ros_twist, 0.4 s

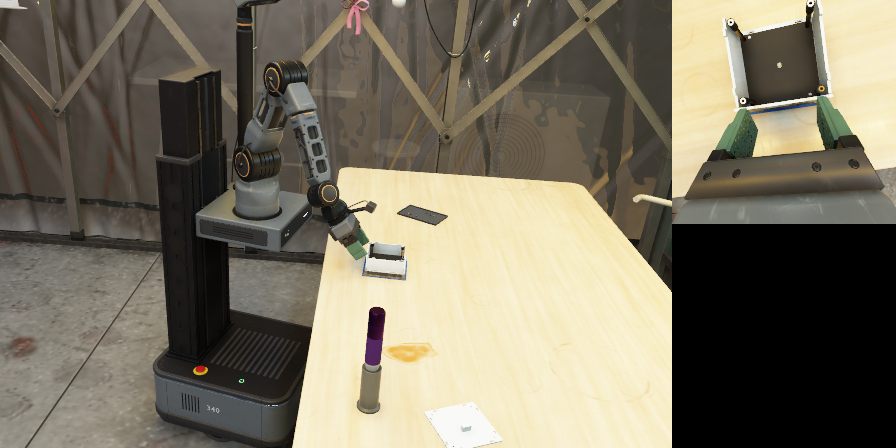R 444 -148 817, 60 11 -79, 18 -98 1, 73. Base. Camera 825 -1710 1613, -26 87 -41, 95 30 5

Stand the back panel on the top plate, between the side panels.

twist: {linear: {x: -0.001, y: -0.001, z: -0.005}, angular: {x: 0.02, y: -0.04, z: 0.02}}
gripper: {position: 0.066}
cmd_vel: {linear: {x: 0.000, y: 0.000}, angular: {z: 0.000}}
